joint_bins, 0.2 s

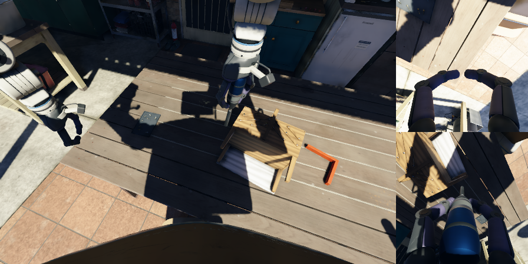R joints 121 1 -115 78 -72 34 46, 427 -95 343, 1 0 -100, -50 87 0, 22, tips 0 -20 145, 0 19 146. L joints 88 54 -92 89 -85 -1 139, 401 406 202, 1 -2 -100, -97 -24 -1, 7, tips 0 12 130, 0 -12 130. Torso joints 579. Base. Head 0 55. Camera 91 2 677, 57 0 -82, 0 -100 0

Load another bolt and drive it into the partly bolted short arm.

128 128 128 128 128 128 128 15 128 128 128 128 128 128 131 126 122 125 128 130 127 15 128 128 128 128 128 128 128 128 128 128 128 128
